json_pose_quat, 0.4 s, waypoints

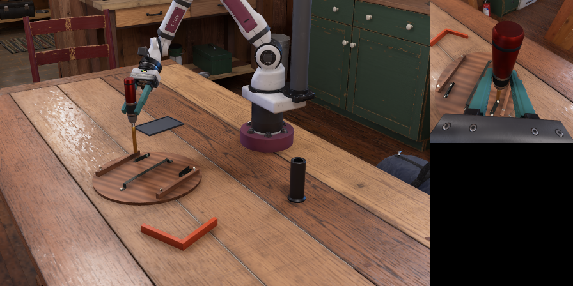R 426 -73 937, 65 54 -54, 64 -77 -1, 30. Camera 964 1347 1509, -45 -79 -41, -86 50 -2
{"arm": {"position": [0.426, -0.073, 0.937], "rotation": [0.164, -0.827, -0.295, -0.450], "gripper": 0.030}}

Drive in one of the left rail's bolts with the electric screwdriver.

{"arm": {"position": [0.424, -0.077, 0.920], "rotation": [0.168, -0.824, -0.303, -0.448], "gripper": 0.000}}
